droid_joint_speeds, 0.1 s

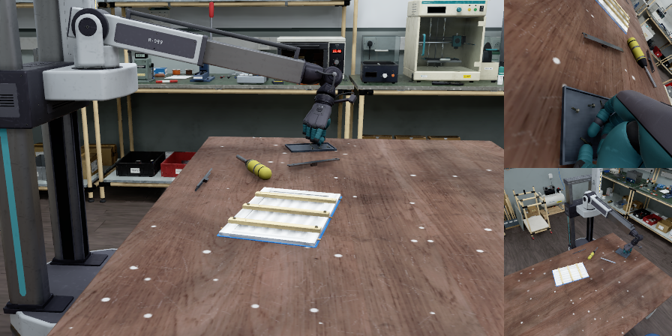R joints -8 77 305 -24 -97 117, 773 22 761, -5 15 -99, -35 -93 -12, 0, tips 17 34 104, 19 61 104, 7 36 87, -8 32 78, -18 32 71. Torso joints 645. Base. Camera 702 -1774 1165, -8 96 -26, 100 8 0

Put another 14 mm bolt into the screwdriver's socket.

[0.00, 0.00, 0.000, 0.00, 0.00, 0.00, 1.00, 0.003, 0.028, -0.011, 0.005, -0.022, -0.010, 0.000, -0.011, -0.021, 0.000, -0.004, -0.018, 0.006, -0.010, -0.020, 0.000, 0.000, 0.000, 0.00]
